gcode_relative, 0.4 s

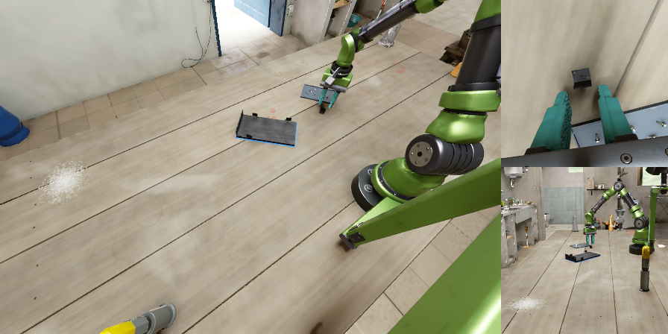R 378 -132 38, -2 4 -100, 87 50 0, 33. Camera 37 463 531, 43 -28 -85, -55 -84 0

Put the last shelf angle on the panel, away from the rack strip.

G91 G1 X-1.3 Y1.0 Z-12.0 A-0.7 B-0.2 C0.0 S39.8
